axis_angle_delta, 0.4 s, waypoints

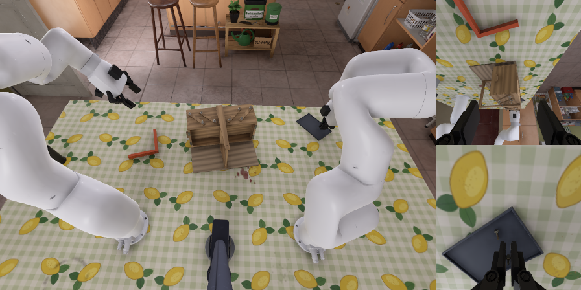R 541 -478 50, 2 1 -100, -100 -5 -2, 6. L 479 353 256, 0 -57 -82, 100 0 0, 75. Camera -89 3 796, 55 2 -83, 4 -100 0

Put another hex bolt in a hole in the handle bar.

right position: 2.3 3.1 10.6; rotation: 0.31 -0.40 0.86 26.8; gripper: 0.0
left position: 0.0 0.0 0.0
